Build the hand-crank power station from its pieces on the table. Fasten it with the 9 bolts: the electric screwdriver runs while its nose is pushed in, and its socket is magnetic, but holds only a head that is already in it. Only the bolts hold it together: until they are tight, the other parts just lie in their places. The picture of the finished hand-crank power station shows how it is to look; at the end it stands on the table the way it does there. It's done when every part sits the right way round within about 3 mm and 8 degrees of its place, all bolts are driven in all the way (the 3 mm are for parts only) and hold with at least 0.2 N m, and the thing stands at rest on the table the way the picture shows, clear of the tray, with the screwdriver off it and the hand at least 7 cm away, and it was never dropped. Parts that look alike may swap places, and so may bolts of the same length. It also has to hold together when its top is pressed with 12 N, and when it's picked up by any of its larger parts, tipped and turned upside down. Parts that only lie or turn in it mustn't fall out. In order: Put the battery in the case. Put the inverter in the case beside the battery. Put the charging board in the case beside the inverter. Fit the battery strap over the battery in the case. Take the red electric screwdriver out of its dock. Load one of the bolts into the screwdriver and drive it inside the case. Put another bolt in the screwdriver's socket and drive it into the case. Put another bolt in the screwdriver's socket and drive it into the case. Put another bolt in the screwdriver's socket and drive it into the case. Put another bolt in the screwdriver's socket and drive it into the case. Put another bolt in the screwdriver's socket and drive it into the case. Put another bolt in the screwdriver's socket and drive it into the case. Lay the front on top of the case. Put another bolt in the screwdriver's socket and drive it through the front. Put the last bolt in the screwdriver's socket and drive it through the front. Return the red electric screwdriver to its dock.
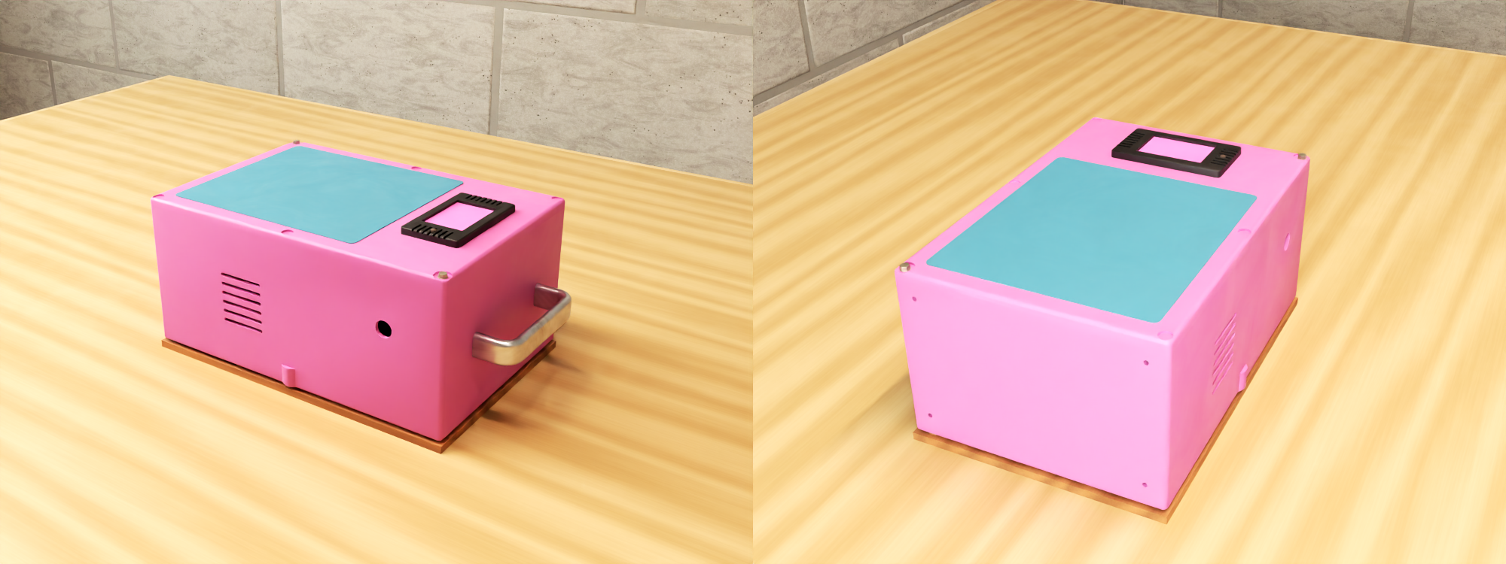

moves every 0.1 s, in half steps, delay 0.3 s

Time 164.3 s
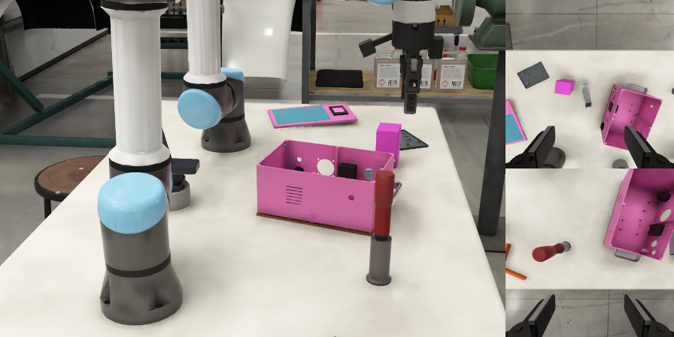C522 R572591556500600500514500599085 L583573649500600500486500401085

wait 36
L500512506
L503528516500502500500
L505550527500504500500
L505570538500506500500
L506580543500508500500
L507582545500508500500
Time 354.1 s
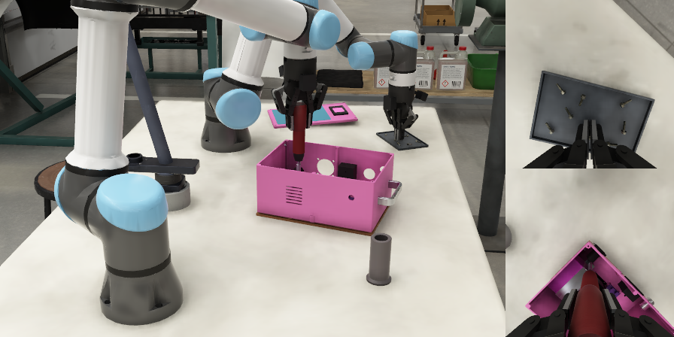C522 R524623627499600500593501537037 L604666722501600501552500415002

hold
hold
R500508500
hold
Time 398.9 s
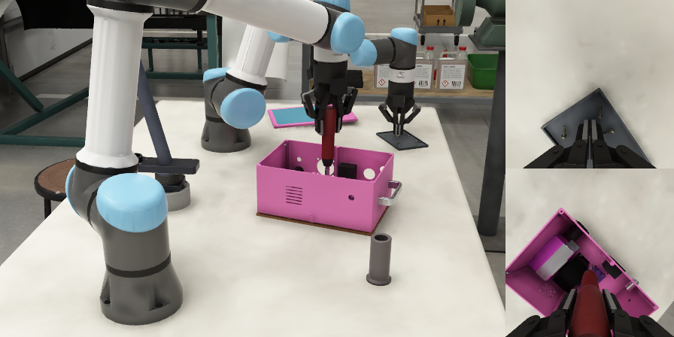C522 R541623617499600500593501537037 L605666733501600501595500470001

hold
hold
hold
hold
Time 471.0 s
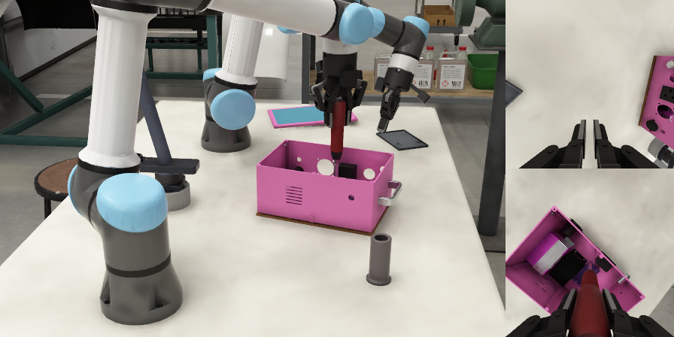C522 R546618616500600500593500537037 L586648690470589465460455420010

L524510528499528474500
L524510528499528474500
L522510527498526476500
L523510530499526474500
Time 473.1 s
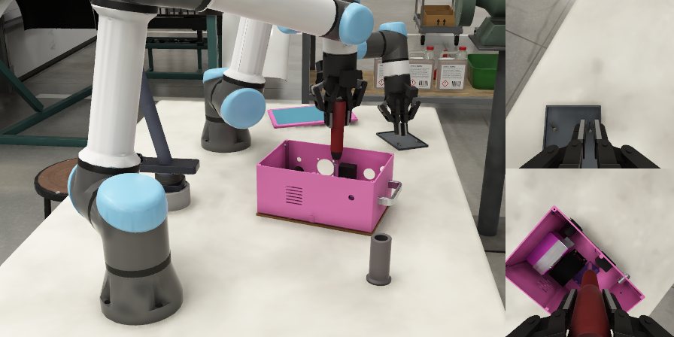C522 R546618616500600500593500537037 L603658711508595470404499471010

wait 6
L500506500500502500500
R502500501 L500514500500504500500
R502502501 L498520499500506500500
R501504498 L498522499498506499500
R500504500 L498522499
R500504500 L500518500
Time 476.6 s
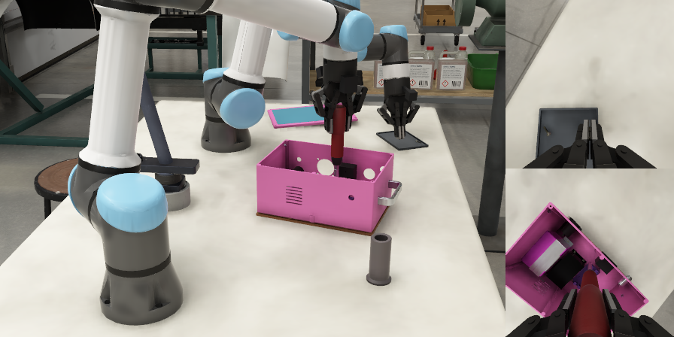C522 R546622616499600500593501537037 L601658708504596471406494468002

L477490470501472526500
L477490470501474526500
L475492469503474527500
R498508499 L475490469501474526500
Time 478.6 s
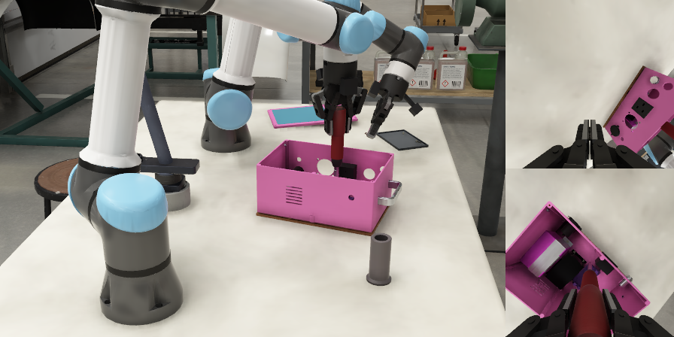C522 R546623616499600500593501537037 L575646674456576452512452413002

R500508500 L477490470501472526500
L478490468502474524500
L478490468502472524500
L479490471502472524500
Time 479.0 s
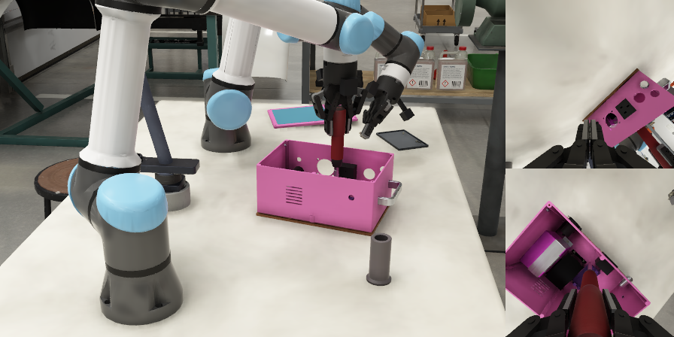C522 R546623616499600500593501537037 L570644667453567443539458418002

L477490470501472526500
R500508500 L478490468502474524500
L478490468502474524500
R500508500 L479490471502472524500
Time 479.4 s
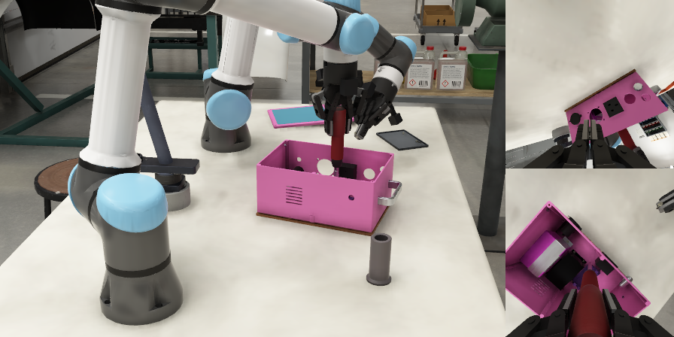C522 R546623616499600500593501537037 L565641660454559434562469428002

L479490471502472524500
R498508499 L479490471500472523500
R498510499501500498500 L479490471500474523500
L482490474501476522500
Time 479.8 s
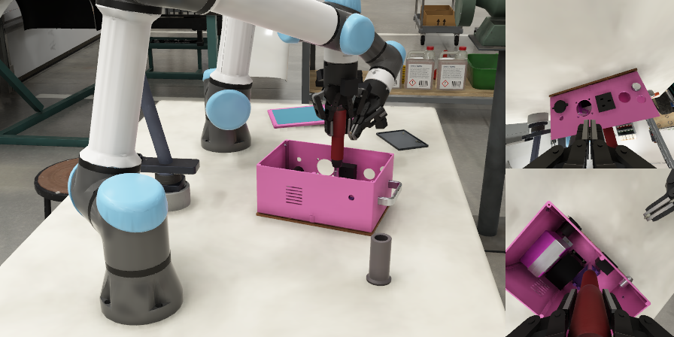C522 R546623616499600500593501537037 L560639653458552426580483443002

L485492477502480518500
L490496486500486511500
L494498493
L498500499499498502500
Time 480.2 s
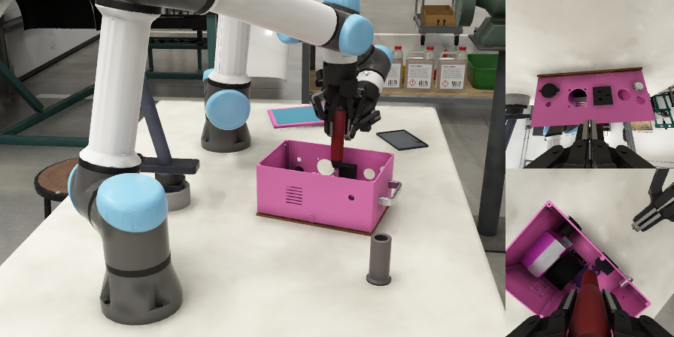C522 R546623616500600500593500537037 L556637647464546419591497458002

R500508500
hold
hold
hold
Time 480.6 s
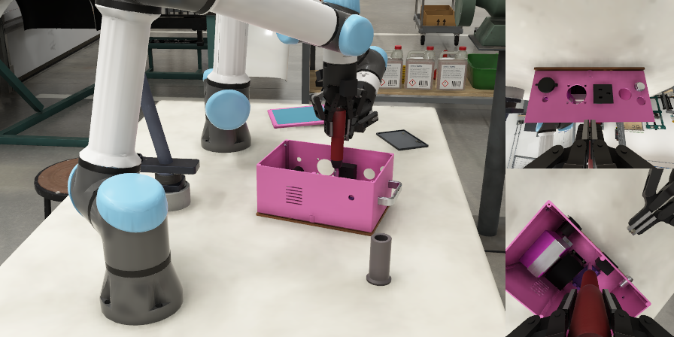C522 R546623616499600500593501537037 L555637646466545418592500461002

hold
hold
hold
hold
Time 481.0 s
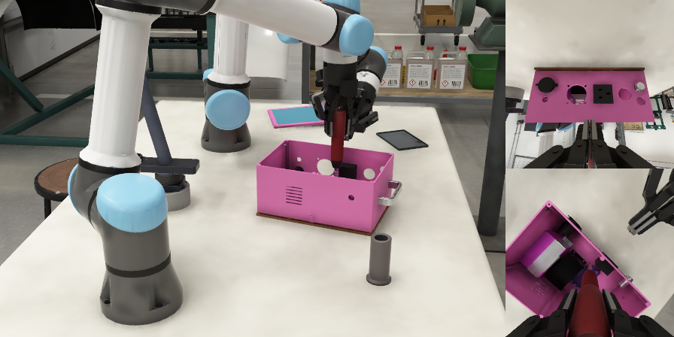C522 R546624616499600500593501537037 L555637646466545418592500461002

hold
hold
hold
hold
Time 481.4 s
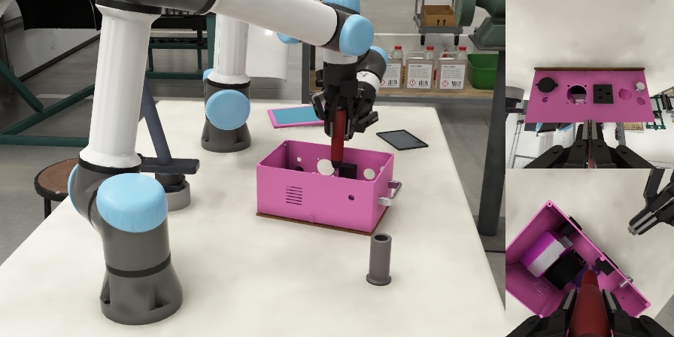C522 R546624616499600500593501537037 L555637646466545418592500461002

R500496500
R500478500
R500456500
R500434500
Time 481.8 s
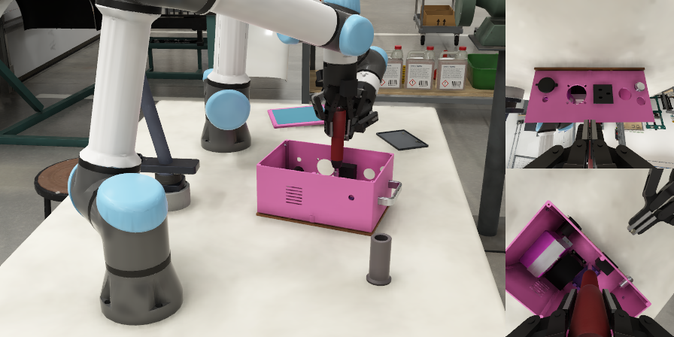C522 R546623616499600500593501537037 L555637646466545418592500461002

R500422500
R500422500
R502420501
R502418501
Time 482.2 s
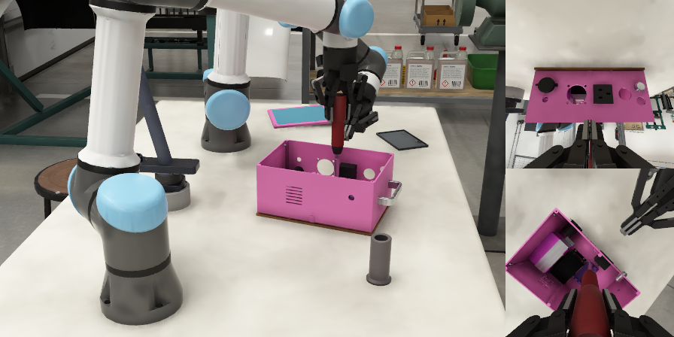C522 R546611616500600500593500537037 L555637646465545418592500461002

R506424513500504500500
R512434532500512500500
R518454556499522502500
R523478577502532501500
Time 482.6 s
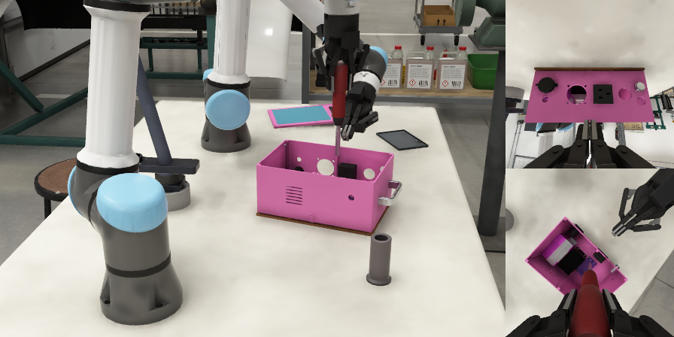C522 R546593617500600500593499536037 L555637646466545418592500461002

R525494588502534501500
R524496586502532501500
R520504567502526501500
R512514536501516498500
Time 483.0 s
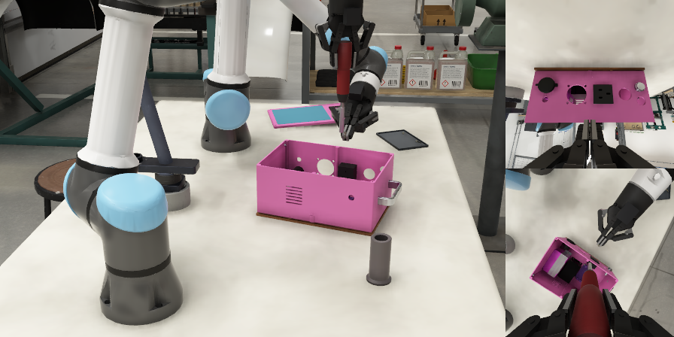C522 R551587633500600500599500515037 L555637646465545418592500461002

R505516517
R500508504
hold
hold
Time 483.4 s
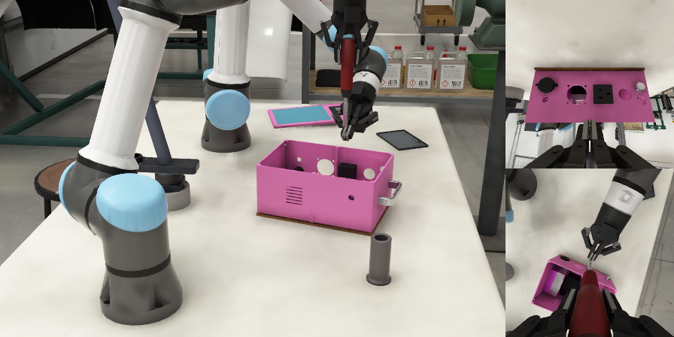C522 R553589643500600500600500502037 L555637646466545418592500461002

hold
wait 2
R502502501
R501508503
R501512503
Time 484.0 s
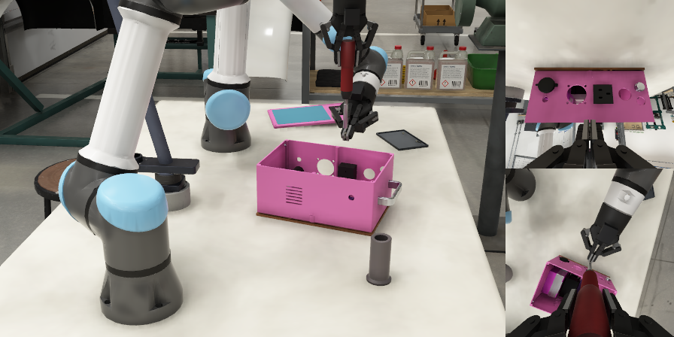C522 R553590643500600501600500502037 L555637646466545418592500461002

R501508503500498500500 L500498500
R500504500500470500500
R498502499500432500500
R500502500502414501500
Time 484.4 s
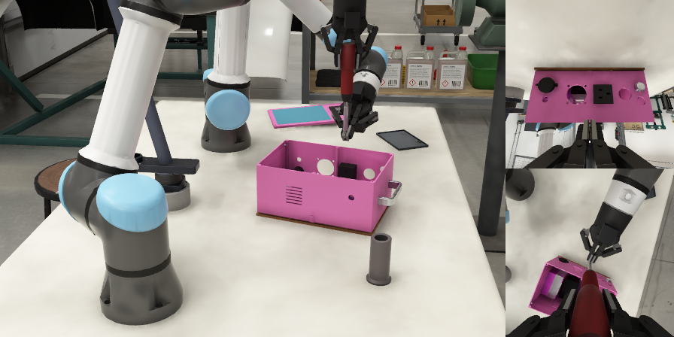C522 R554592643500600501600500502037 L555637646465545418592500461002

R500500500500408500500
R500500500500410500500
R500498500500410500500
R500498500500408500500
